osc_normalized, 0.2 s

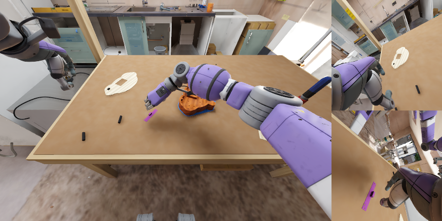R 561 71 829, 29 45 -85, -75 65 9, 14, tips 15 26 125, 15 68 125, 6 43 74, -10 40 66. L 479 290 1033, 0 0 -100, -94 -35 0, 30, tips 16 -15 107, 16 -78 108, 6 -44 74, -10 -40 66. Base. Head 0 50. Camera 181 0 1247, 64 0 -77, 0 -100 0

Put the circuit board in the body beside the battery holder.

[-0.017, 0.038, -0.036, -0.001, -0.046, 0.127, 0.70, 0.000, 0.000, 0.000, 0.000, 0.000, 0.000, 0.000, 0.000, 0.000, 0.000, 0.000, 0.000, 0.000, 0.000, 0.000, 0.000, 0.000, 0.000, 0.38, 0.000, 0.000, 0.000, 0.000, 0.000, 0.000, 0.000, 0.000, 0.000, 0.000, 0.000, 0.000, 0.000, 0.000, 0.000, 0.000, 0.000]
